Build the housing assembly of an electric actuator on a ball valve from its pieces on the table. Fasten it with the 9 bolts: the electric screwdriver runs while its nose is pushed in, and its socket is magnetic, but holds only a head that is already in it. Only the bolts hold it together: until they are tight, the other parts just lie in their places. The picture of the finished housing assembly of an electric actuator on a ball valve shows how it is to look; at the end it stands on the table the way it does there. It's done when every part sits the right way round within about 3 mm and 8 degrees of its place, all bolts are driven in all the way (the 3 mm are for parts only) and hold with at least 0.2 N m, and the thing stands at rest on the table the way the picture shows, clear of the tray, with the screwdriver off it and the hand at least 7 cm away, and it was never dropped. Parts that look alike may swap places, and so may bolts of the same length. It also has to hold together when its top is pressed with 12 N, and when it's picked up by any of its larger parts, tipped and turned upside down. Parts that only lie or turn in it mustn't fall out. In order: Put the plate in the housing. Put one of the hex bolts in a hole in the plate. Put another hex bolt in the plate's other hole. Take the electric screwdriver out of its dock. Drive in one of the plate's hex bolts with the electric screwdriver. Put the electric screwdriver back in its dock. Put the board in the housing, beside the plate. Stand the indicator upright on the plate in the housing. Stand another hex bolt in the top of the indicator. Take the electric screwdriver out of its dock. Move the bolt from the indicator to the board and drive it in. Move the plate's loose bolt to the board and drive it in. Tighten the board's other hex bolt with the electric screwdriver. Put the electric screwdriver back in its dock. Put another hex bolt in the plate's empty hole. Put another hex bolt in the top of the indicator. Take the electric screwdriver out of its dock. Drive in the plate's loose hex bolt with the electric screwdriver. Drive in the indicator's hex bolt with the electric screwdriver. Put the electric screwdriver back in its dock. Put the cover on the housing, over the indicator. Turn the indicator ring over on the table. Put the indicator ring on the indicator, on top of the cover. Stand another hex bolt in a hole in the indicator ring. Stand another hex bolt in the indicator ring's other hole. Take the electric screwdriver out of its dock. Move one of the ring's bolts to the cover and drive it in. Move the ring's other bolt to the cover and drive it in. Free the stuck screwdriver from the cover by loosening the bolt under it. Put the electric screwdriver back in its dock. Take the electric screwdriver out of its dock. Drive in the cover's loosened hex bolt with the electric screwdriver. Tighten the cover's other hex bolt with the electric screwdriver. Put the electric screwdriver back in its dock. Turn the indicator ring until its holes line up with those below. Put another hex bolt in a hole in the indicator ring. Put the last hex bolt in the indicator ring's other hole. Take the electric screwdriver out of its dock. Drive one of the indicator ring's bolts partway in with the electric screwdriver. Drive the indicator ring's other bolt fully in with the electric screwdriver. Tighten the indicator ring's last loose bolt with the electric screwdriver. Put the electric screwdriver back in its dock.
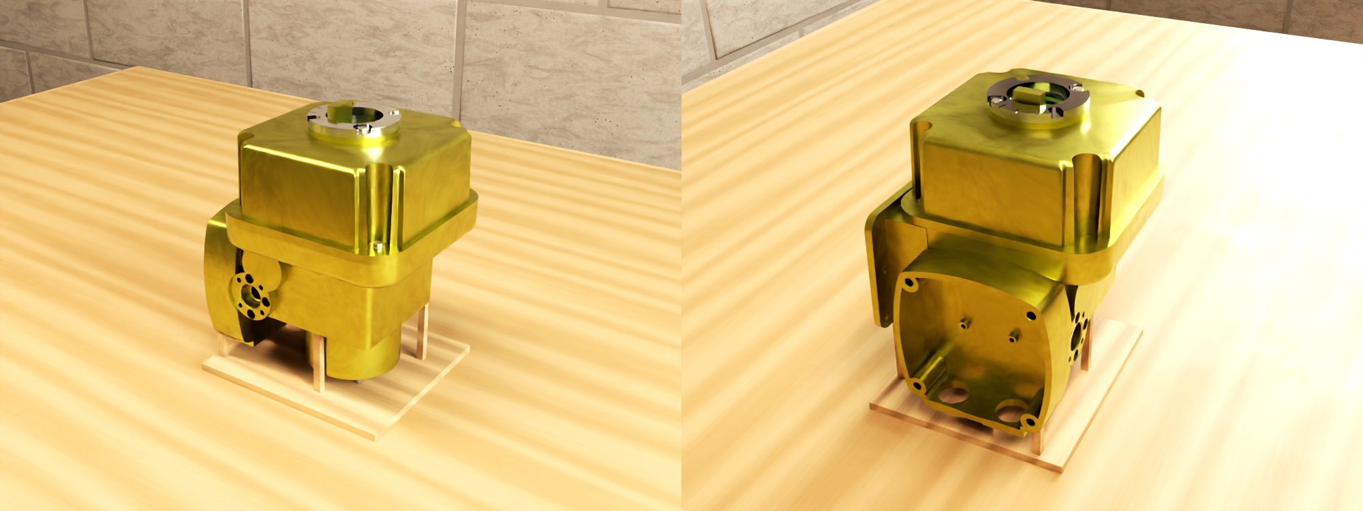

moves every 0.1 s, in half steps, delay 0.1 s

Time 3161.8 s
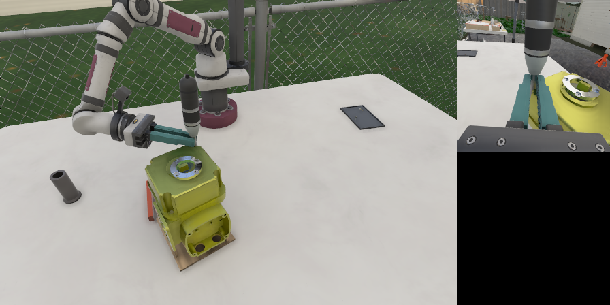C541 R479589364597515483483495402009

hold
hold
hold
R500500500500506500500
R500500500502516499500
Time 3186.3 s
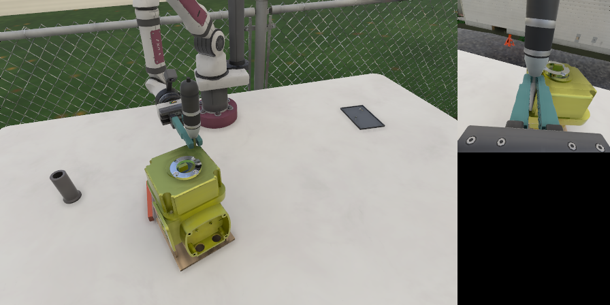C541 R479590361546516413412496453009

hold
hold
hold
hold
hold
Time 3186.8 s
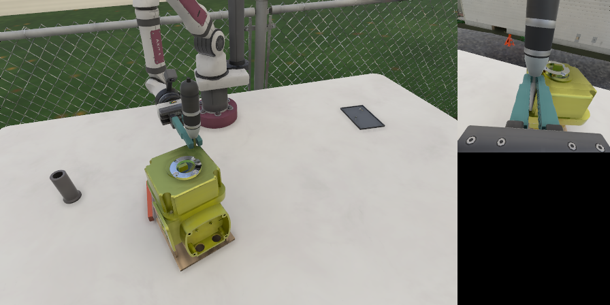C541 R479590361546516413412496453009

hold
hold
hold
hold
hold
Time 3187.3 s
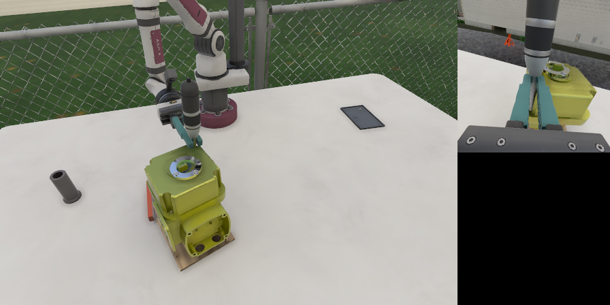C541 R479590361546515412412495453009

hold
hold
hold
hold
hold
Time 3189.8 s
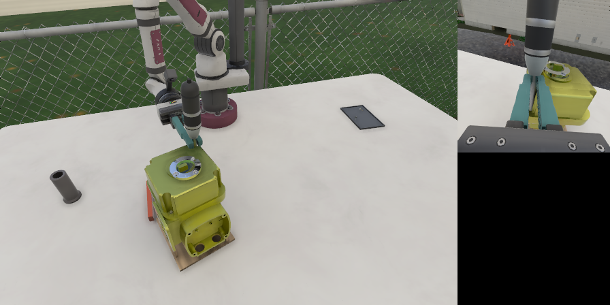C541 R479590361546516413412496453009

hold
hold
hold
hold
hold
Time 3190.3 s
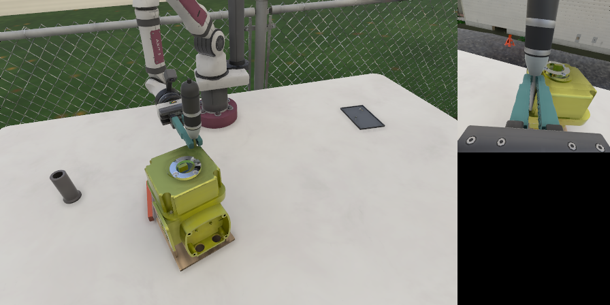C541 R479590361546515413412496453009

hold
hold
hold
hold
hold
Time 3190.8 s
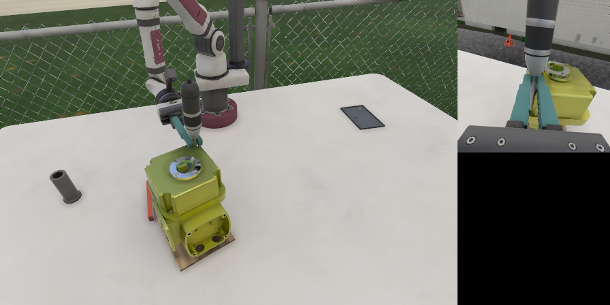C541 R479590361546515412412496453009

hold
hold
hold
hold
hold
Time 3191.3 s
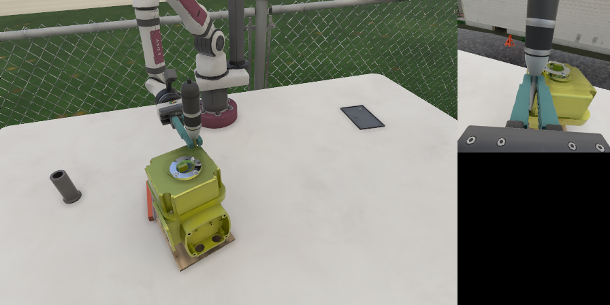C541 R479590361546515413412496453010

hold
hold
hold
hold
hold
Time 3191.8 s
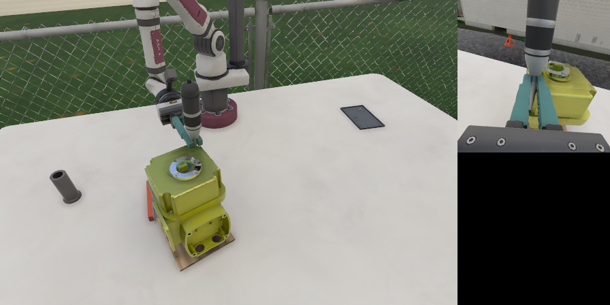C541 R479590361546515413412496453010

hold
hold
hold
hold
hold
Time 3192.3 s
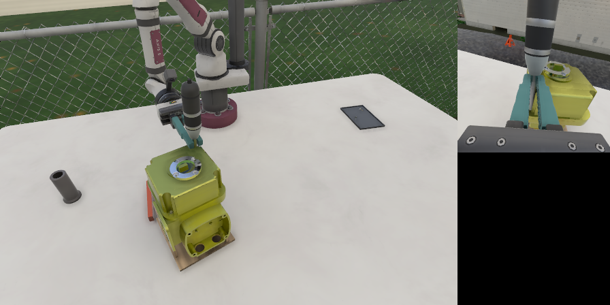C541 R479590361546515413412496453010

hold
hold
hold
hold
hold
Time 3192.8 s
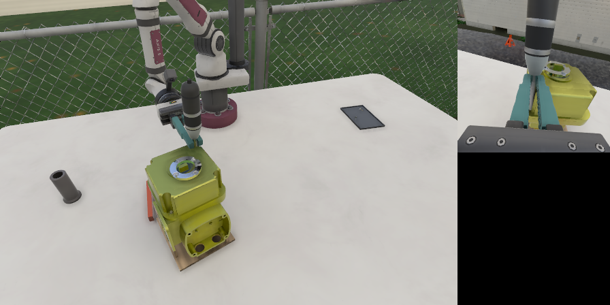C541 R479590361547515413412496452010

hold
hold
hold
hold
hold
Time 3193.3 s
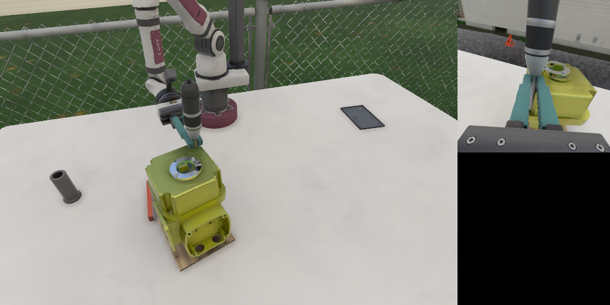C541 R479590361546515413412496453010

hold
hold
hold
hold
hold
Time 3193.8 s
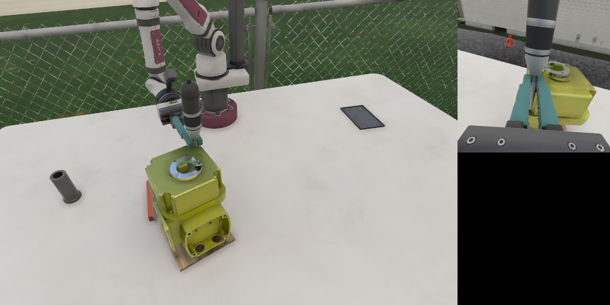C541 R479590361546516413412496453010

hold
hold
hold
hold
hold
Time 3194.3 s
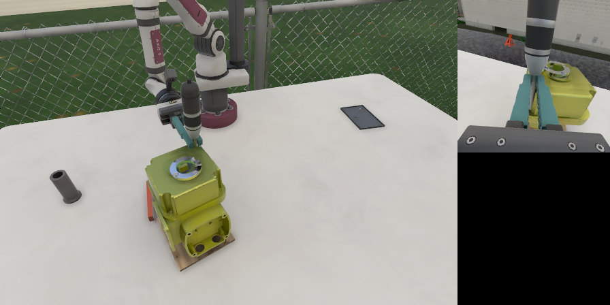C541 R479590361546515413412496453010

hold
hold
hold
hold
hold
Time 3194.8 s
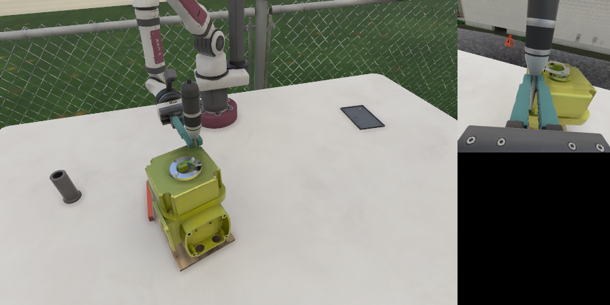C541 R479590361546515413412496453010

hold
hold
hold
hold
hold
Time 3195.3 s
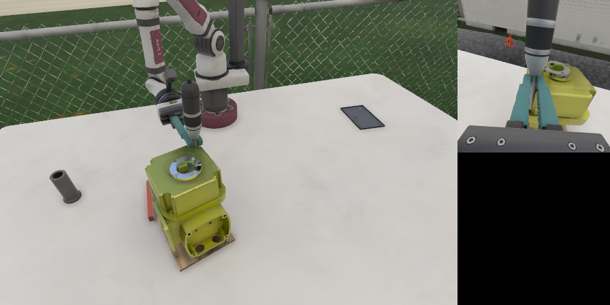C541 R479590361546515413412496453010

hold
hold
hold
hold
hold
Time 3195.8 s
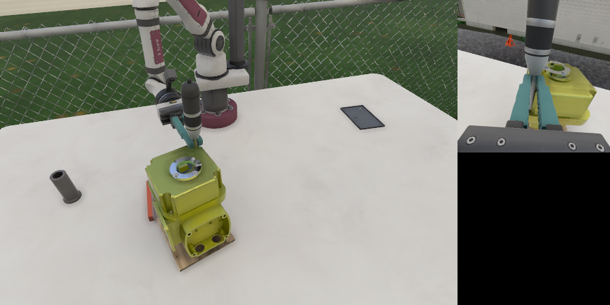C541 R479590361546515413412496453010

hold
R498500496
hold
hold
R495500496
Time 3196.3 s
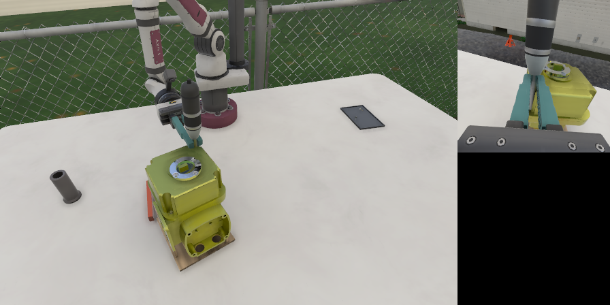C541 R479590361546515413412496452010

hold
hold
hold
hold
hold
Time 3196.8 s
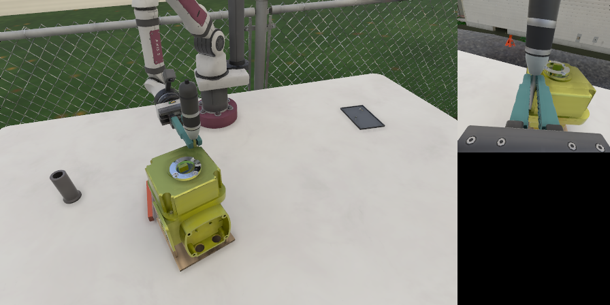C541 R479590361547515413412496452010

hold
hold
hold
hold
hold
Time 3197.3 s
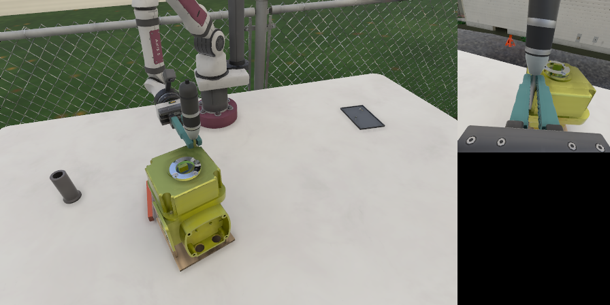C541 R479590361547515413412496452010

hold
hold
hold
R500500496498502501514
hold
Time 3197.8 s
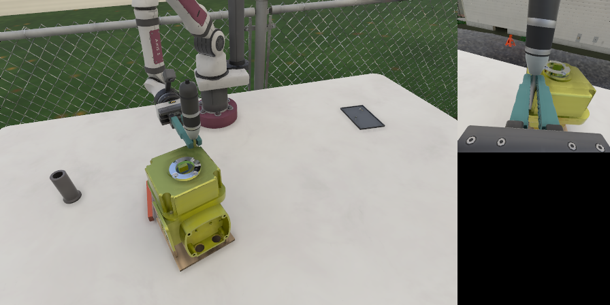C541 R479590361547516413412496452010

hold
hold
hold
hold
hold
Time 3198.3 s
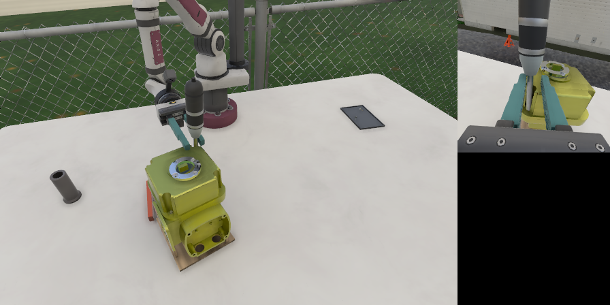C541 R479590361546515412412496453024

hold
hold
hold
hold
hold
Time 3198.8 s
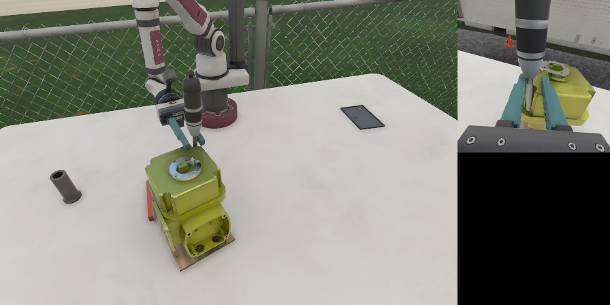C541 R479590361546515412412496453024

hold
hold
hold
hold
hold
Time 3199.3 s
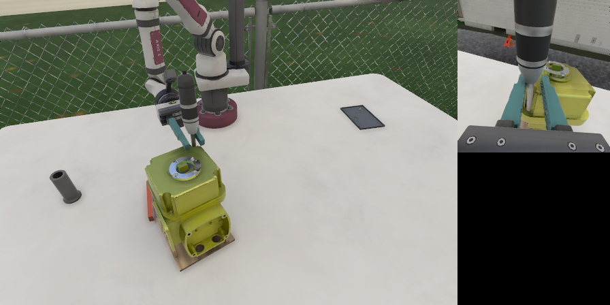C541 R479590361546515412412496453024

hold
hold
hold
hold
hold
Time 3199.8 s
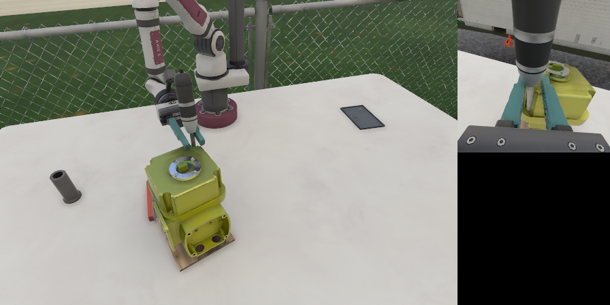C541 R479590361546515412412496453024

hold
hold
hold
hold
hold
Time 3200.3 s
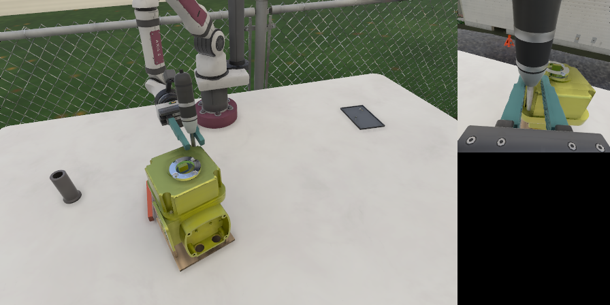C541 R479590361546515412412496453024

hold
hold
hold
hold
hold
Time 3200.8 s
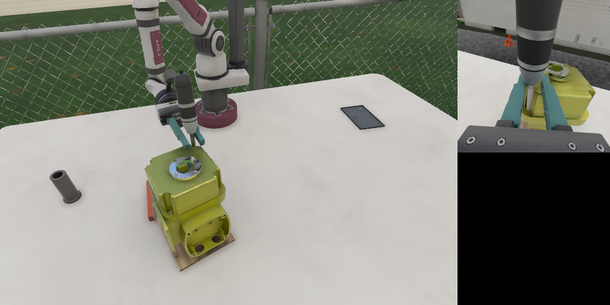C541 R479590361546515412412496453024

hold
hold
hold
hold
hold
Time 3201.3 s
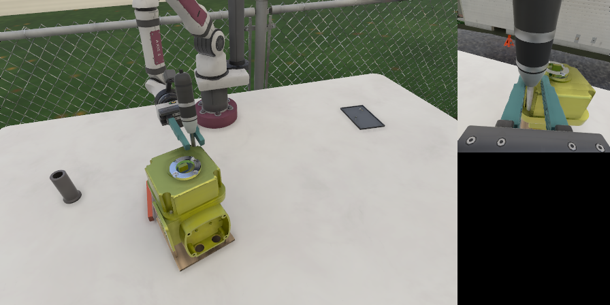C541 R479590361546515412412496453024

hold
hold
hold
hold
hold
